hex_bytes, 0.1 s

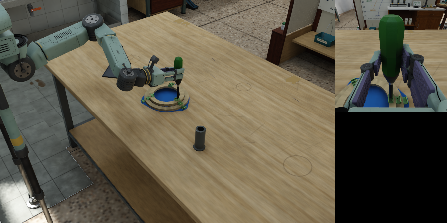R 39 750 1220, 80 20 56, 57 -1 -82, 33. Base. Camera 927, 0 62 78, 100 0 0

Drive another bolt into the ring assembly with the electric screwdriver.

8017F9803800800800D5C800800800
